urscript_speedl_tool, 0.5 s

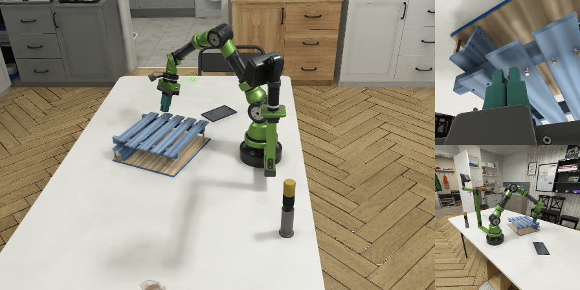R -258 849 1708, -25 94 -23, 70 1 -71, 6. Camera 971, -2 52 85, 100 3 0

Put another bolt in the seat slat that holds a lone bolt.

speedl(in_tool([-0.006, 0.001, 0.009, 0.00, -0.01, -0.01]), a=5)
rq_move(255)
